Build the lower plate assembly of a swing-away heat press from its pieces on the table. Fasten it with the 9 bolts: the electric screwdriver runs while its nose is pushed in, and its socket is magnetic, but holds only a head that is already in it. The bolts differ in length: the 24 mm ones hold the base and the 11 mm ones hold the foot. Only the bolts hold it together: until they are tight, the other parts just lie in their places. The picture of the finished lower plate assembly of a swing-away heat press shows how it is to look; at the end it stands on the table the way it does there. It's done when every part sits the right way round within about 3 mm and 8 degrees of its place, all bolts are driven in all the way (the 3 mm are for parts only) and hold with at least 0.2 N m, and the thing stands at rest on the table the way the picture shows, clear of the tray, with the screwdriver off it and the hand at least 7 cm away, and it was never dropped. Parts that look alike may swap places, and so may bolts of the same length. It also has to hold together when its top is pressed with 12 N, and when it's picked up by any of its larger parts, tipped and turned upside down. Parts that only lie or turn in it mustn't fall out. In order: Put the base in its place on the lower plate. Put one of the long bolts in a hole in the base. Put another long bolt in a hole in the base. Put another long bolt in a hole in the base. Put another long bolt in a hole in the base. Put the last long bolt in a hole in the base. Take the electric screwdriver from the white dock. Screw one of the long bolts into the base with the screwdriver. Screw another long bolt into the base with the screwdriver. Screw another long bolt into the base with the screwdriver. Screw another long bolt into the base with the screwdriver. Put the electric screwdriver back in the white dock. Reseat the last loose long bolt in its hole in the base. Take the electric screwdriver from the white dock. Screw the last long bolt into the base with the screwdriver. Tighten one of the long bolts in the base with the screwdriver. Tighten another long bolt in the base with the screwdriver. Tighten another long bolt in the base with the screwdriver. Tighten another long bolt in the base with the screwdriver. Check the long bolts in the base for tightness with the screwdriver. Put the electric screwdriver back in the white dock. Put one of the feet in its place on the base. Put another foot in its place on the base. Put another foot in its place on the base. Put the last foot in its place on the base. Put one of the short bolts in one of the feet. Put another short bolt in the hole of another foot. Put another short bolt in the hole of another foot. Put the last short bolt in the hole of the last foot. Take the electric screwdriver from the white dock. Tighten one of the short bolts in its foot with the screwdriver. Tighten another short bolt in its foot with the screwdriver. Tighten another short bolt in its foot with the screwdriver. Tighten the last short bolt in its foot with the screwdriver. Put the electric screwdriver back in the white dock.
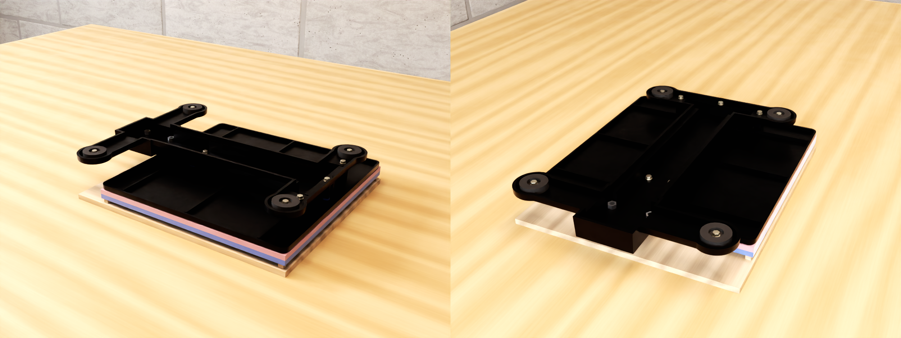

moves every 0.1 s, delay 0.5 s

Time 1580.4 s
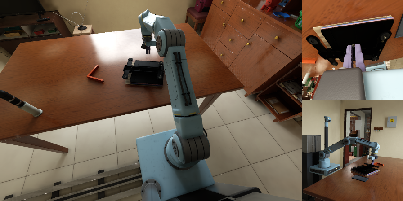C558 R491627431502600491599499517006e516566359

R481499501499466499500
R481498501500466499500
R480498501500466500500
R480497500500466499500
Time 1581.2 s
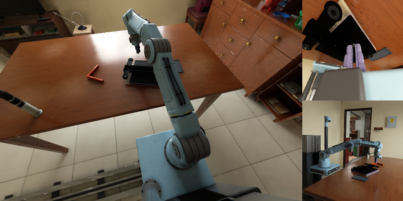C558 R475625431511599496542500591006e504575360

R485510501500473499500
R491513501500483500500
R496513500
R499508500
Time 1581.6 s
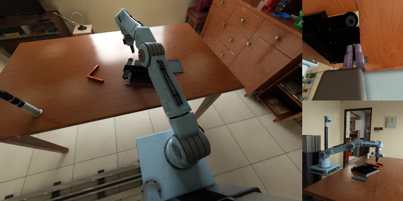C558 R465624432513599502485499599006e497579359

R500503501
R500501501
hold
hold
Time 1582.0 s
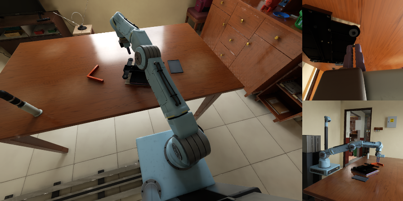C558 R460629432512599506459500591006e496580358

hold
hold
hold
hold
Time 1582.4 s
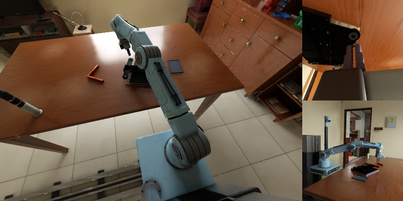C558 R460630432512599506460500592006e496581359

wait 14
R501501500500500501500
R501503500498500506500
R501505500495500512500
R502508501492500519500e532500513
R503510502490500525500
R503511502491500523500
R501512501493500518500
R500510500496500510500
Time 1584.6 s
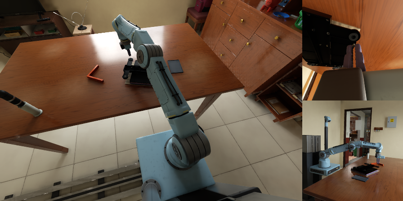C558 R460631432500600501460499591006e500579360

R501507500
R499503500
R500503501
hold
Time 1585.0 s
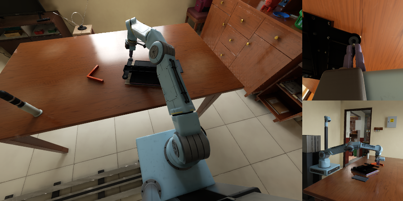C558 R461636432473596490460498592006e514582366

hold
hold
hold
hold
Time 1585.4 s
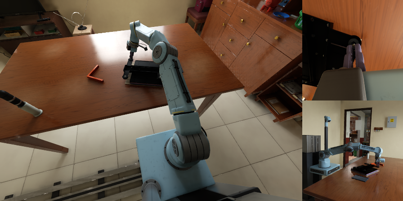C558 R461638433470595489460498592006e515583366

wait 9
R500500499
R500500499501500501500
hold
hold
hold
hold
hold
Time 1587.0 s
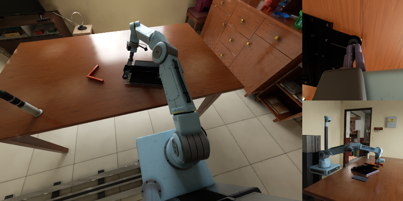C558 R461638432470595490460497592006e516582366

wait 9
R500502500
R500504500
hold
hold
hold
hold
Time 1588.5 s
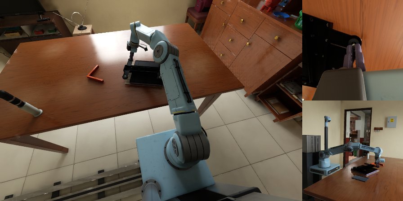C558 R461638432469595490460497592006e517582366

hold
hold
hold
hold
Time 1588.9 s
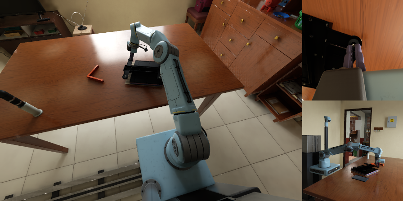C558 R461639432469595490460497592006e517582366

hold
hold
hold
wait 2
R500501500500500500514
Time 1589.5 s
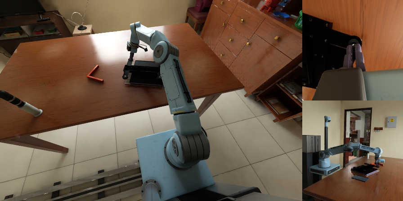C558 R461639432469595490460497592006e517582366

hold
hold
R500499500500500500487
hold
hold
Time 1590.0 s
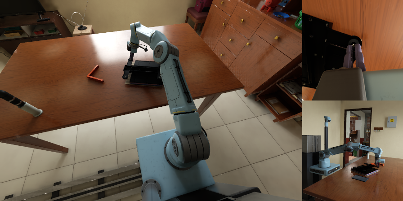C558 R461639432469595490460497592016e517582366

hold
R500500500500500500505
hold
hold
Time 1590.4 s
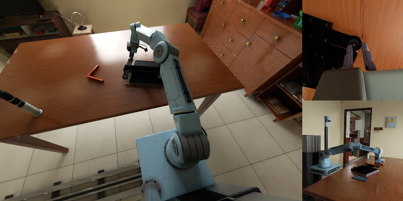C558 R461639432469595490460497592009e517582366

hold
hold
hold
hold
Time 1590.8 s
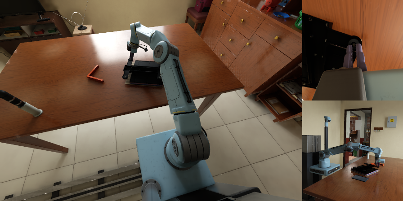C558 R461639432469595490460497592011e517582366

hold
hold
hold
hold
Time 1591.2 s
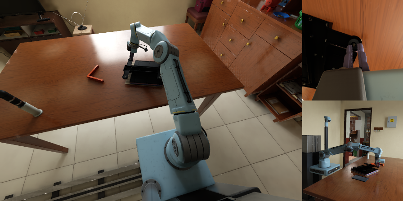C558 R461639432469595490460497592011e517582366

hold
hold
hold
hold
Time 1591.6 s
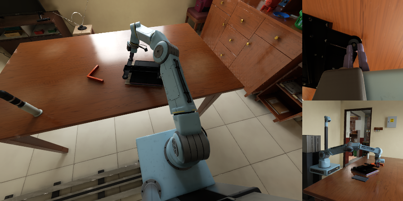C558 R461639432469595490460497592011e517582366

hold
hold
hold
hold
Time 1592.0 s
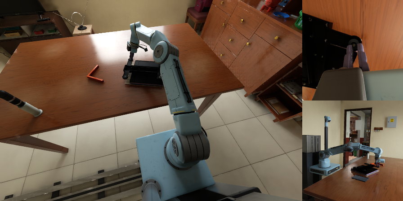C558 R461639432469595490460497592011e517582366

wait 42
R500498499
R500495499
R500489499
R500484500
R500485500
R500490500
R500495500
R500497500
hold
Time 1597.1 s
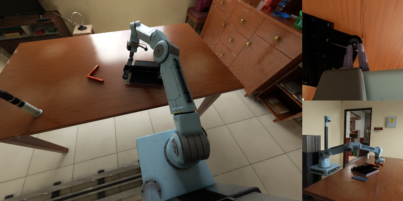C558 R461634432469595490460497592011e516580366

hold
hold
hold
hold
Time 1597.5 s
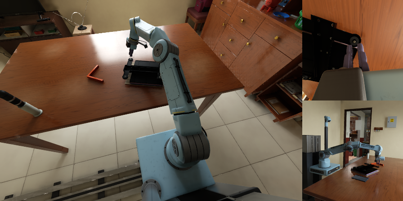C558 R461632432469595490460497592011e516580365

hold
R500496500
R500490500e501489500
R500483500e501481500
R500477500e501475500
R500474500e501473500
R500469500e500468500
R500467500e500465501
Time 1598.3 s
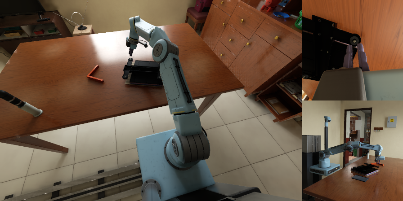C558 R461631432469595490460497592011e516579365

R500467500e501463502
R500468501e502463504
R499470501e502464505
R499474501e502466506
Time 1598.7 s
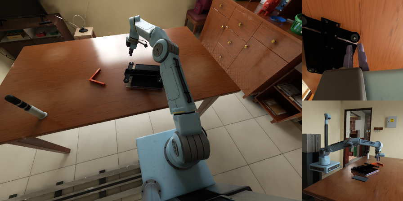C558 R462629432469595490460496592011e516578365

R499479501e502469506
R499486502e503475507
R499493502e503484506
Re502491505
